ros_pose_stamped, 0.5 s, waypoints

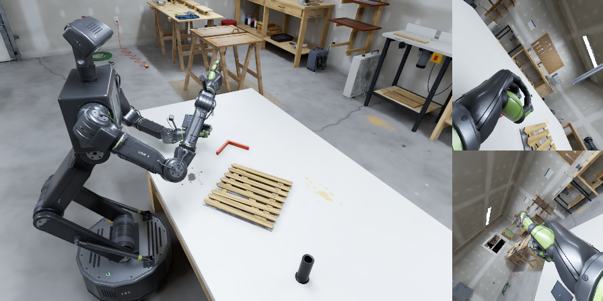R 492 112 438, -27 96 11, 96 25 15, 0, tips 68 93 79, 22 36 68, 6 31 58, -11 29 55, -27 36 68. L 512 74 136, 73 -68 10, -68 -73 -1, 0, tips 17 -39 106, 19 -52 108, 6 -43 69, -10 -41 61, -22 -40 55. Base. Camera 260 -1161 942, 21 78 -59, 97 -23 4
right_pose: {position: {x: 0.4923, y: 0.1118, z: 0.4382}, orientation: {x: -0.362, y: -0.561, z: -0.493, w: 0.558}}
right_gripper: {position: 0.0000}
right_thumb: {thumb_x: 0.0679, thumb_y: 0.0935, thumb_z: 0.0793}
right_index: {index_x: 0.0222, index_y: 0.0361, index_z: 0.0676}
right_middle: {middle_x: 0.0056, middle_y: 0.0315, middle_z: 0.0583}
right_ring: {ring_x: -0.0112, ring_y: 0.0289, ring_z: 0.0549}
right_little: {little_x: -0.0273, little_y: 0.0359, little_z: 0.0683}
left_pose: {position: {x: 0.5117, y: 0.0739, z: 0.1363}, orientation: {x: 0.623, y: -0.248, z: 0.693, w: 0.267}}
left_gripper: {position: 0.0000}
left_thumb: {thumb_x: 0.0175, thumb_y: -0.0393, thumb_z: 0.1060}
left_index: {index_x: 0.0191, index_y: -0.0520, index_z: 0.1075}
left_middle: {middle_x: 0.0063, middle_y: -0.0434, middle_z: 0.0688}
left_ring: {ring_x: -0.0100, ring_y: -0.0407, ring_z: 0.0613}
left_little: {little_x: -0.0218, little_y: -0.0404, little_z: 0.0554}
base: {forward: 0.0000, left: 0.0000, turn_left: 0.000}

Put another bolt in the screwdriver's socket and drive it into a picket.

right_pose: {position: {x: 0.4923, y: 0.1118, z: 0.4387}, orientation: {x: -0.368, y: -0.558, z: -0.493, w: 0.557}}
right_gripper: {position: 0.0002}
right_thumb: {thumb_x: 0.0647, thumb_y: 0.0952, thumb_z: 0.0794}
right_index: {index_x: 0.0226, index_y: 0.0374, index_z: 0.0630}
right_middle: {middle_x: 0.0054, middle_y: 0.0357, middle_z: 0.0561}
right_ring: {ring_x: -0.0112, ring_y: 0.0314, ring_z: 0.0523}
right_little: {little_x: -0.0275, little_y: 0.0367, little_z: 0.0657}
left_pose: {position: {x: 0.5175, y: 0.0497, z: 0.1439}, orientation: {x: 0.587, y: -0.186, z: 0.750, w: 0.240}}
left_thumb: {thumb_x: 0.0176, thumb_y: -0.0411, thumb_z: 0.1048}
left_index: {index_x: 0.0187, index_y: -0.0514, index_z: 0.1075}
left_middle: {middle_x: 0.0062, middle_y: -0.0435, middle_z: 0.0691}
left_ring: {ring_x: -0.0102, ring_y: -0.0400, ring_z: 0.0610}
left_little: {little_x: -0.0215, little_y: -0.0404, little_z: 0.0554}
base: {forward: -0.0006, left: -0.0008, turn_left: 0.001}
